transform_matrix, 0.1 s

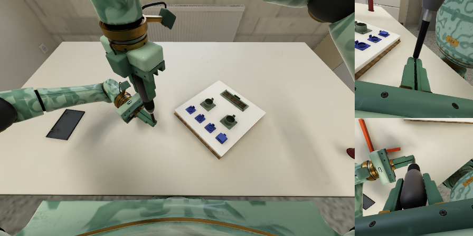R 401 82 273, 0 0 -100, -57 -82 0, 34. L 407 91 103, -56 -81 -19, -82 57 0, 2. Base. Head 0 58. Camera 172 0 511, 53 0 -85, 0 -100 0
right matrix: 0.819 -0.573 0.004 0.401 -0.573 -0.819 0.000 0.082 0.003 -0.002 -1.000 0.273; gripper: 0.034
left matrix: -0.110 -0.821 -0.560 0.407 -0.159 0.571 -0.806 0.091 0.981 0.000 -0.193 0.103; gripper: 0.002
base: 0.000 0.000 0.000
head: 0.000 1.013

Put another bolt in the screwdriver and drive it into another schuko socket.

right matrix: 0.819 -0.573 0.004 0.401 -0.573 -0.820 0.001 0.081 0.003 -0.003 -1.000 0.269; gripper: 0.000
left matrix: -0.106 -0.821 -0.561 0.408 -0.152 0.571 -0.807 0.090 0.983 0.000 -0.186 0.106; gripper: 0.000
